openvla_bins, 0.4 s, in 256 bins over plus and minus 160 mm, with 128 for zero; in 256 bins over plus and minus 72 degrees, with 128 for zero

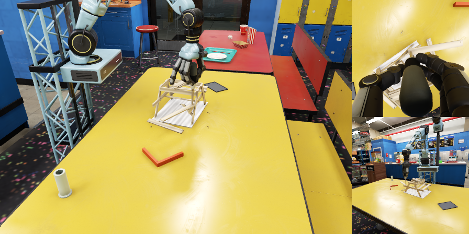R 79 -184 1312, 2 90 44, -86 24 -46, 24, tips 0 -21 175, 30 20 177, 0 27 177, -30 95 176. Base. Camera 729, -1 -87 -49

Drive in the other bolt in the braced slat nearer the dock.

126 129 127 128 105 115 15 128 128 128 128 128 128 128 128 128 128 128 128 128 128 128
